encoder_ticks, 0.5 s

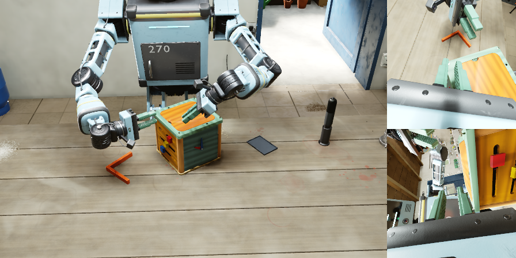R joints 81 19 -66 45 -29 99 -9, 512 -62 242, -52 85 1, -1 1 -100, 24. L joints 81 28 -51 83 97 -76 -47, 560 62 267, 0 -75 -66, -100 -2 1, 14. Torso joints 466. Base. Camera 1756 80 1049, -82 1 -57, 2 100 -2
2970,2259,1293,2556,1719,3173,1943,24,2965,2371,1472,2988,3147,1185,1516,14,466,0,0,2048

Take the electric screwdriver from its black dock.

2970,2259,1293,2557,1719,3172,1943,24,3063,2423,1303,2989,3267,1288,1494,14,466,0,0,2048
